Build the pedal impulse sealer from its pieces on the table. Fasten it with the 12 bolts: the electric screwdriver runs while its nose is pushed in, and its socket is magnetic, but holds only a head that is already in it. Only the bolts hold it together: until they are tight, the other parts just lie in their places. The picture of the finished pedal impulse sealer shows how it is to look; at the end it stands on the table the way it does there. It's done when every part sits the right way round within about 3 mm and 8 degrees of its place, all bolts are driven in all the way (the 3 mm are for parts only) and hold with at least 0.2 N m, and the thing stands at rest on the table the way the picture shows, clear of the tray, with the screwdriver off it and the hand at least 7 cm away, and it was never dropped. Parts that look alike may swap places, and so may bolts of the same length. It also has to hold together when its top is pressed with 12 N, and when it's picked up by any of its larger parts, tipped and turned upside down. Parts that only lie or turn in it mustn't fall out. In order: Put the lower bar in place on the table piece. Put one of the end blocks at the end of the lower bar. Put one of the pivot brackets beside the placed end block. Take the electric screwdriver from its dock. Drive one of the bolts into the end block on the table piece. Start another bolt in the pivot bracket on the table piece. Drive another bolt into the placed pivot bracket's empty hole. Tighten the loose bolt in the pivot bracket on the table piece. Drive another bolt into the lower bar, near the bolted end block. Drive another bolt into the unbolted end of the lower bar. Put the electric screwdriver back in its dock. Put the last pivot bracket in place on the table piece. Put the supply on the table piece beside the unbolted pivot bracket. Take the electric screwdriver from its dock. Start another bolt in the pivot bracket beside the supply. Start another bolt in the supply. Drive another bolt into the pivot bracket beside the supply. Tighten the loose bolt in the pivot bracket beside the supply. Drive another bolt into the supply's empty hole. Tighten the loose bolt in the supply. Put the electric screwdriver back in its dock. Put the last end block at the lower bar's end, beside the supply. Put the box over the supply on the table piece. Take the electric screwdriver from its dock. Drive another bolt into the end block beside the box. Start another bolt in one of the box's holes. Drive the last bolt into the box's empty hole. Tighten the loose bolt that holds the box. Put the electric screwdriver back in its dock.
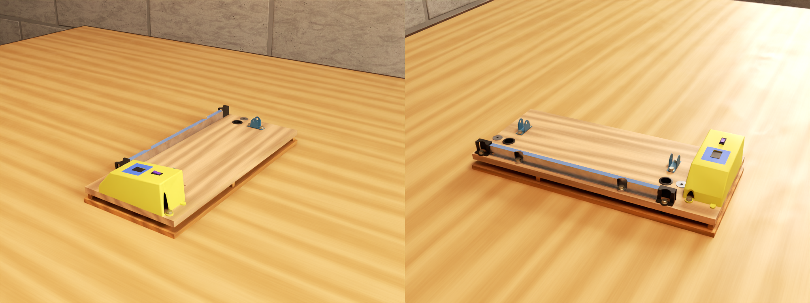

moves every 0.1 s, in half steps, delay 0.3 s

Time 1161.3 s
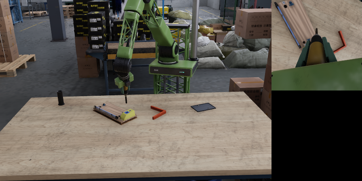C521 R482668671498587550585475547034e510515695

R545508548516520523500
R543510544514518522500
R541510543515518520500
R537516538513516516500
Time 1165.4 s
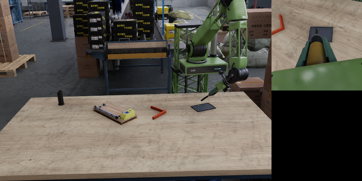C521 R623678676456570556580501560034e644522676

R507528500
R504528501
R503524499
R500514500
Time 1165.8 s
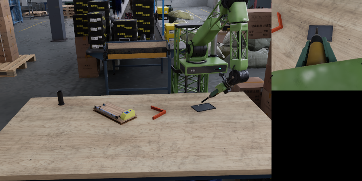C521 R625682676456570556579501561034e646526674

R500506500
R500500500
hold
hold
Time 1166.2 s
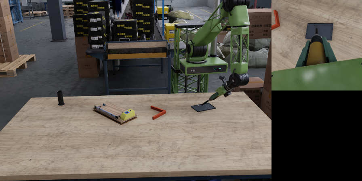C521 R625686676456570556579501561034e647529671

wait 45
R499500502
R497500505
R493500510
R489500512
R488502514
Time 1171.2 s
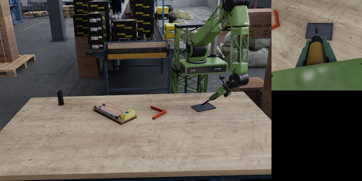C521 R625687677456570556579501561034e647529671

R491502513502498501500
R495502511
R495504507
R495504507
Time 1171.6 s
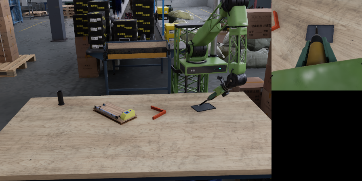C521 R622687680455570556579501562034e645529671

R497504505
R497504505
R497504505
R498504503
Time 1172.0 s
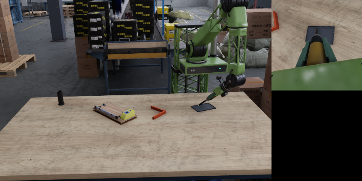C521 R621688681455570556579501562034e645530670

R498504503
R496504502
R499504502
R500502500
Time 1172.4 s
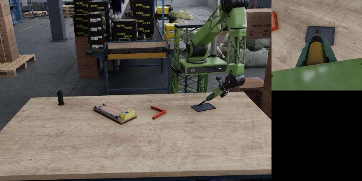C521 R621690682455570556579501562034e645531670

R500500500
hold
hold
hold
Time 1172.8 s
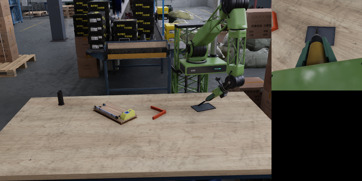C521 R620690682455569556579501562034e645532669

hold
hold
R500502500
R499502502
R499504502
R499502502
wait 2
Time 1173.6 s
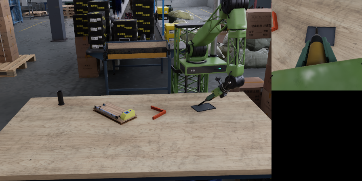C521 R620690683455569557579501562034e645532669

hold
hold
hold
hold
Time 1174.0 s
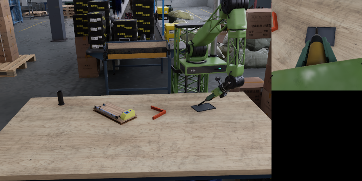C521 R620690683454569557579501562034e645532669

R498502499496502499500
R498502499489516509500
R498504499480530523500
R498504499475536529500
R500502500474536528500
R500502500482524516500
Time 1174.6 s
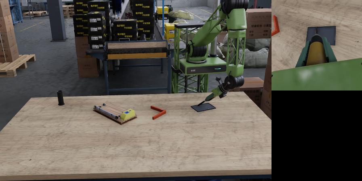C521 R620690683455568557585513552034e644532669

R499502502493508503500
R499502502510484482500
R499502502522460464500
R501502503528450459500
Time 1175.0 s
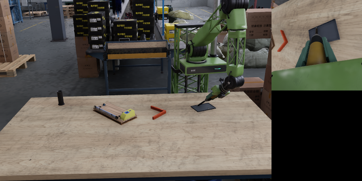C521 R619690682455568557589530535034e644532669

R502502501529448457500
R502502501529448457500
R502502501528452459500
R502502501516470472500
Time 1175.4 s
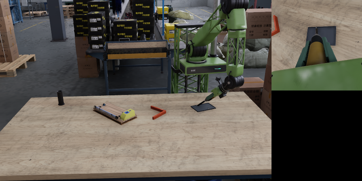C521 R620690683454569556575496566034e644532669

hold
R500502500488518511500
R501502498473540530500
R500502500467550538500
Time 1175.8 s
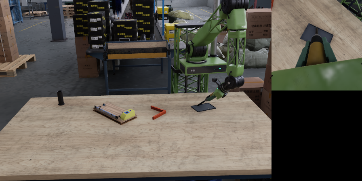C521 R620690683455569556557474578034e644532669

R500502500467550538500
R498502499475540529500
R499502502484524516500
R500504500502496497500
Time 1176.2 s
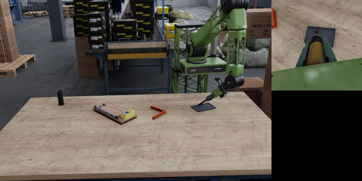C521 R620690683454569557581506558034e644532669

R501506498520470477500
R501508498529460469500
R501508498527464470500
R502508497511490495500
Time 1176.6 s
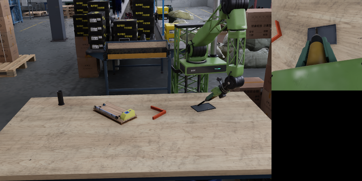C521 R620691683454567558581506558034e645534668

R503510495493518522500
R503512495484532535500
R503512495484530535500
R503512495501508513500
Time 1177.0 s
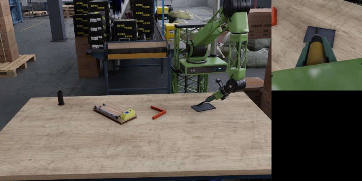C521 R620692682451562561577498564034e647538665

R504510498522484486500
R504510498527476475500
R502510497525478478500
R503512495513494499500
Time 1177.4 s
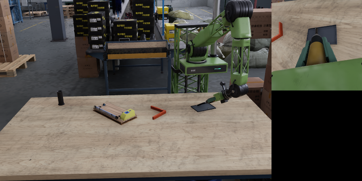C521 R621694681448555566581505559034e649545661

R503512495499510519500
R502508497495510518500
R500502500
R500498500
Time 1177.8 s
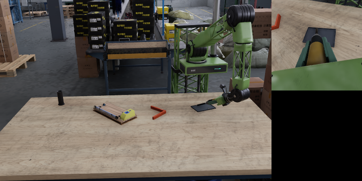C521 R622697680446548569578498563034e651552658

hold
R501498498
hold
R501496498
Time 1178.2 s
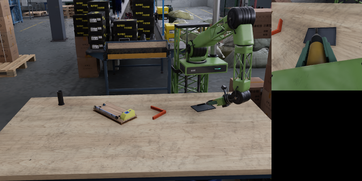C521 R622697680445547569579501562034e652552658

R502492497
R501486496497500498500
R499480497490500493500
R495470504485500487500
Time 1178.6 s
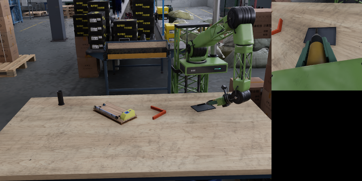C521 R622696680445548569579501562034e652552658

R489458509481500485500
R482452509476500481500
R477454506473500479500
R474460502475500480500
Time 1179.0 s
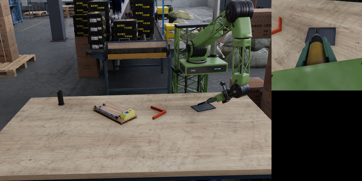C521 R621690680450559563579501562034e648539665

R476468500478500483500
R483478500482500488500
R487486501487500491500
hold
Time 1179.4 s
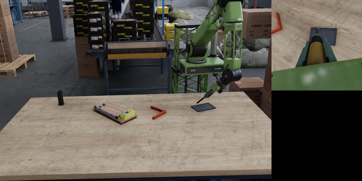C521 R616682681460577550579501562034e637520677

R497496501
hold
R500498500
hold
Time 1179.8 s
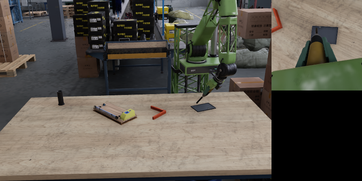C521 R614680681463581546579501562034e634516681

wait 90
R502494497
R505484489498500499500
R514476473498496496500
R525478452496492492500
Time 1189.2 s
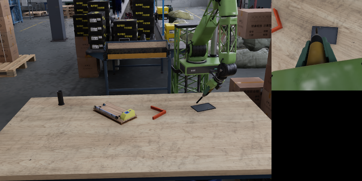C521 R615679680463581546579501562034e634515681

R536484430492486487500
R540490416490480483500
R542494410486476481500
R543498406485476480500
